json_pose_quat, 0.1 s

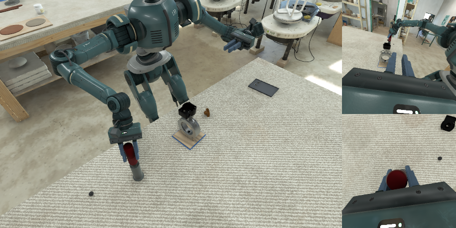R 535 -499 171, 44 -23 -87, -47 -88 0, 35. L 429 130 318, 0 -100 -9, -100 0 0, 16. Base. Camera 973 -618 836, -56 40 -73, 63 78 -5
{"right": {"position": [0.535, -0.499, 0.171], "rotation": [0.060, 0.938, -0.232, 0.249], "gripper": 0.035}, "left": {"position": [0.429, 0.130, 0.318], "rotation": [0.476, 0.522, -0.524, 0.476], "gripper": 0.016}, "base": [0.000, 0.000, 0.000]}

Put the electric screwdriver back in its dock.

{"right": {"position": [0.535, -0.499, 0.169], "rotation": [0.060, 0.939, -0.232, 0.248], "gripper": 0.000}}
